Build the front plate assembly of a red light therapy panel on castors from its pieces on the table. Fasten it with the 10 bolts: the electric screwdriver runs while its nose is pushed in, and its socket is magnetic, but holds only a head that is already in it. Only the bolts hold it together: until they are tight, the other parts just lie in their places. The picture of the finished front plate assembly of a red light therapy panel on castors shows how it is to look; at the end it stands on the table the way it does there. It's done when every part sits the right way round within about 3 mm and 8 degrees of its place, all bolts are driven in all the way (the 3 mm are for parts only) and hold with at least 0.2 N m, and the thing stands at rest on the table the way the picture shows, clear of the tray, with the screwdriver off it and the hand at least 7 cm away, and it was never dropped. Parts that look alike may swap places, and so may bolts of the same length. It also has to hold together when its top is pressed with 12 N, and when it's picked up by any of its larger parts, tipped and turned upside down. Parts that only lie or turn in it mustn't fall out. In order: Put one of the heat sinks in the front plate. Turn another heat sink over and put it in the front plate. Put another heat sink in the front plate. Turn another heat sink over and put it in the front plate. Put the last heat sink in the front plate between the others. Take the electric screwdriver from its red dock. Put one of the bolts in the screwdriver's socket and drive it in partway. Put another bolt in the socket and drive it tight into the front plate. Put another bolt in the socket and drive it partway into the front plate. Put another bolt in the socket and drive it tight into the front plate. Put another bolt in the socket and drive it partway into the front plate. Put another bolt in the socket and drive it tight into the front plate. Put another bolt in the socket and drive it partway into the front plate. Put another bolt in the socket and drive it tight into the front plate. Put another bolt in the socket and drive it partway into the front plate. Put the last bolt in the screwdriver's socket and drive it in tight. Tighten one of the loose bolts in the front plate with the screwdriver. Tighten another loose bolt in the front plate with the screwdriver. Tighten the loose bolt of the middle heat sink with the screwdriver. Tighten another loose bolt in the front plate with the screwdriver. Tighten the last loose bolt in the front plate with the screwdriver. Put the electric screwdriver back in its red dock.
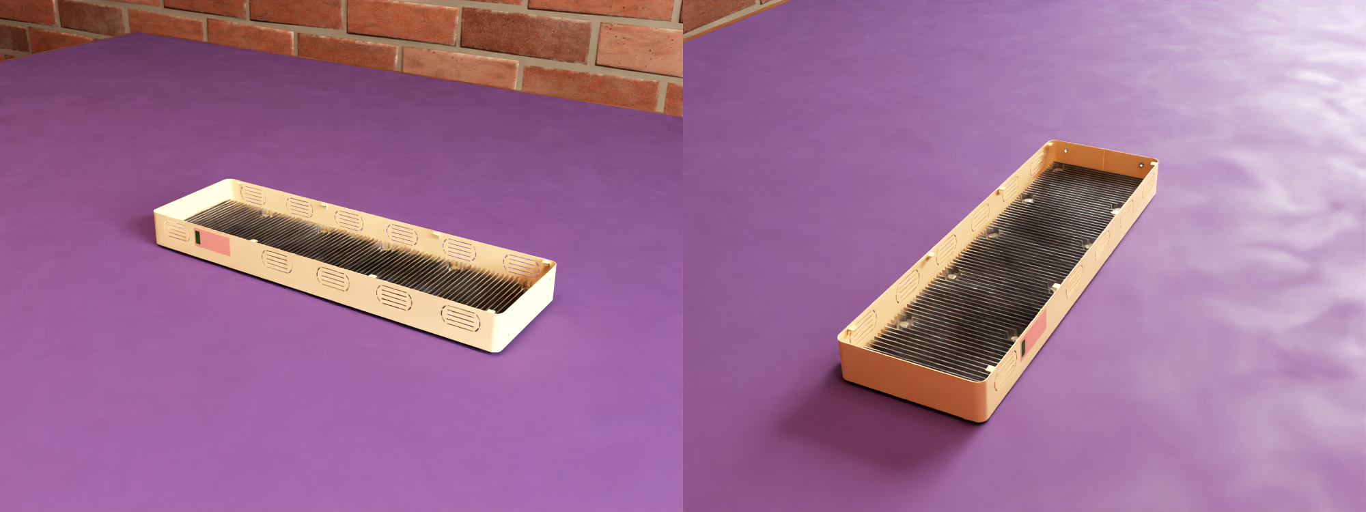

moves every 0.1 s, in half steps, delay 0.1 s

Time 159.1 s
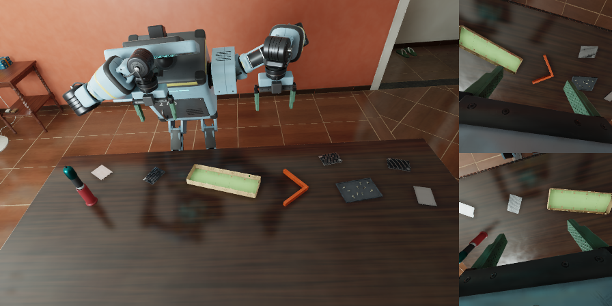C544 R424640446500600500600500499110e356620456 L530640451500600500600500499110e557605520

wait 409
L502502497498498499500
L507504490496496499500
L512508484492492497500
L517510480491490496500
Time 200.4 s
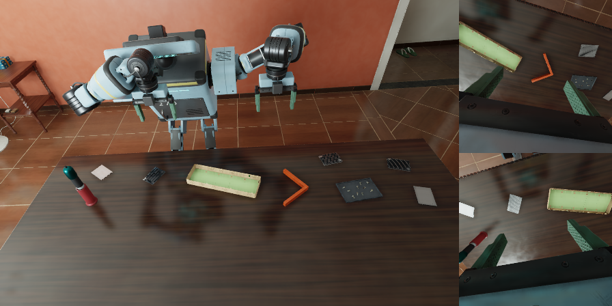C544 R424640446500600500600500499110e356620456 L531640449501600498600500502110e557605520

L520512475486488495500
L526512470483486496500
L531512463480484493500
L536514457477482494500e504506505
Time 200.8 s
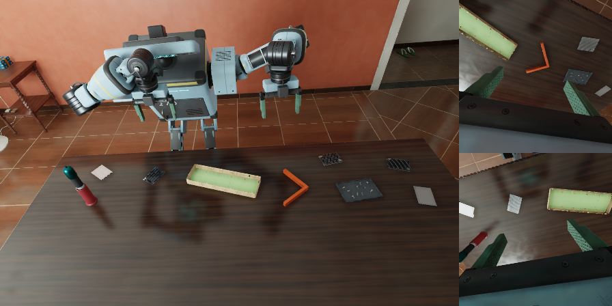C544 R424640446500600500600500499110e356620456 L537643443505599487599497512110e559607520

L541516453474480492500
L547514450471478492500
L549512449470480491500e510516507
L553510447465480490500
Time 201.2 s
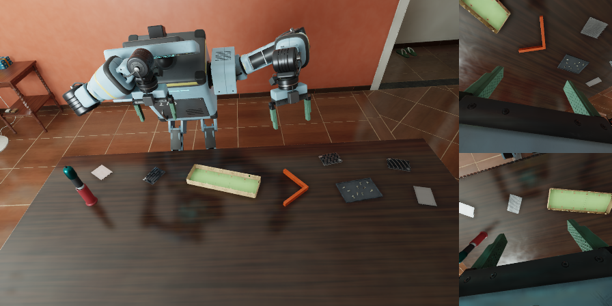C544 R424640446500600500600500499110e356620456 L546646432514594470596495528110e560610521

L554506445463482491500e509516509
L555504443461484489500
L553500442459486488500e510520507
L549498444458490490500e510520507
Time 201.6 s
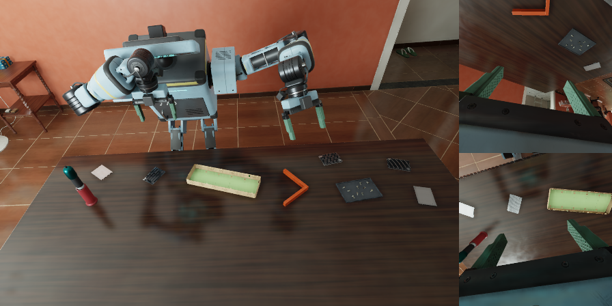C544 R424641446500600500600500499110e356620456 L558648420526581448591498542110e562613523

L544494445458494490500
L537494448457498492500e510528507
L527494451457504492500e509526509
L514494456459510493500e509528509
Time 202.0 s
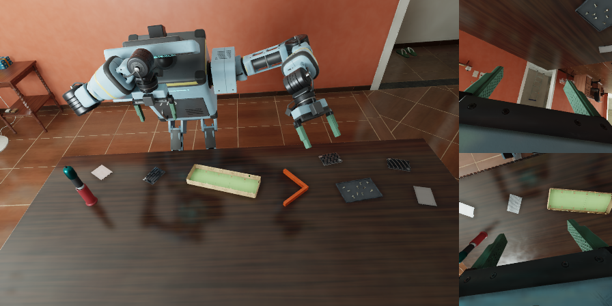C544 R424641446500600500600500499110e356620456 L567647408533559427589506544110e564618524

L502496460460516494500e510530507
L488500465463522493500e510532507
L475506470467526494500e509532504
L461512475472532495500e509532504
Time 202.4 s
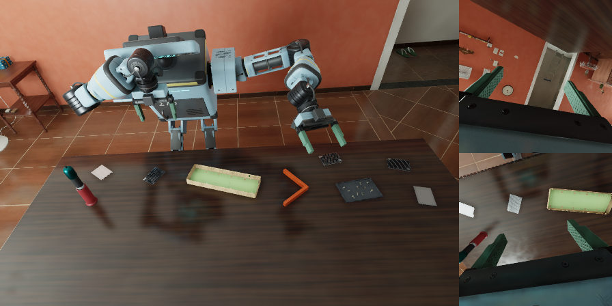C544 R424640446500600500600500499110e356620456 L566646400524534409595512529110e566624526

L451516483476536495500e507532505
L444522492483540493500e505532506
L440526502486544488500e505528506
L443524508489546485500
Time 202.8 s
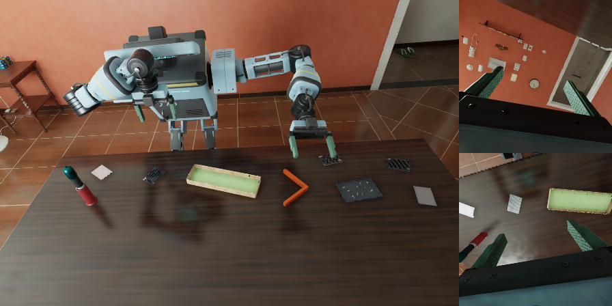C544 R424641446500600500600500499110e356621456 L555650397497519402600510499110e567631526

L447534516494546481500
L455538522497544476500e502520504
L466540527502542470500e502516504
L480546532504542463500
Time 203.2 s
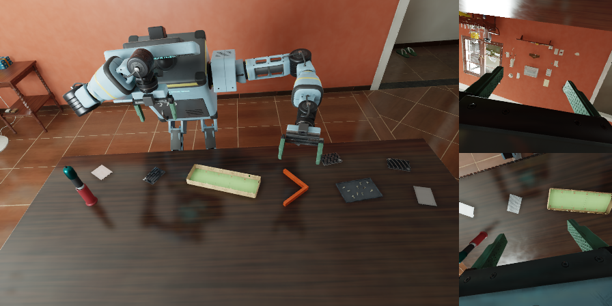C544 R424641446500600500600500499110e356620456 L544658401467518407594493465110e568636528

L495548535504540459500e502510504
L509556539510536455500e502512504
L526554540514532453500e500508503
L540560543516528453500e500506503
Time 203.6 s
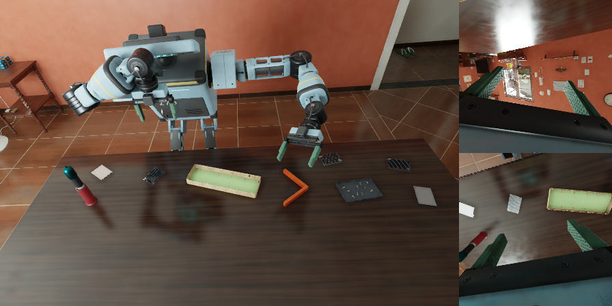C544 R424640446500600500600500499110e356620456 L544669409450536421573469440110e569638528

L553558547518526454500
L563554549520524455500e500504503
L570558554523520457500
L577552557526516460500e500506503
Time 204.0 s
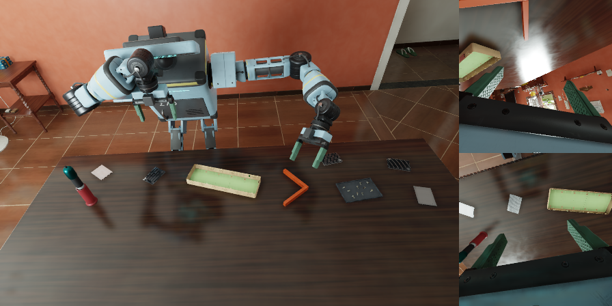C544 R424641446500600500600500499110e356620456 L556682419454563438546457422110e569639529

L580546559528514461500
L578540560529510466500e502508501
L580534564530508468500
L577528561530506472500
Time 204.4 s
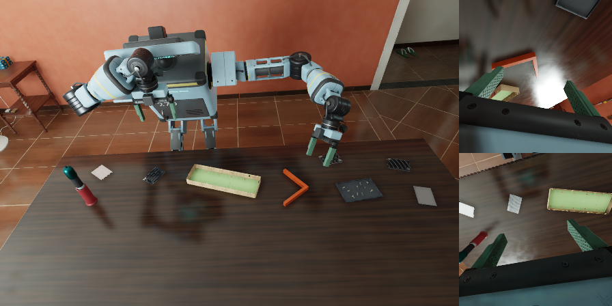C544 R424640446500600500600500499110e356620456 L574692433470585457527465410110e569640530

L569524561530504475500e500508500
L563518559528502478500
L558512556525500481500
L552506551524498483500e500506500
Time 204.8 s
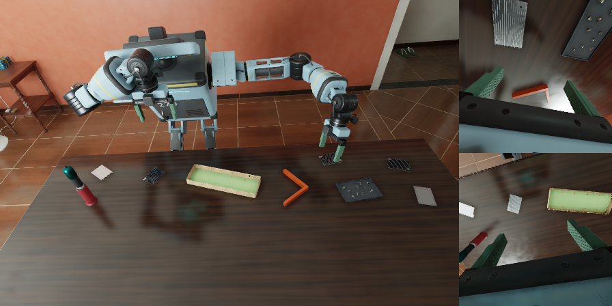C544 R424641446500600500600500499110e356621456 L590696446486596478519481404110e569640530

L545504547522498486500
L539502542518500488500
L532500538515500489500
L524500529514498490500
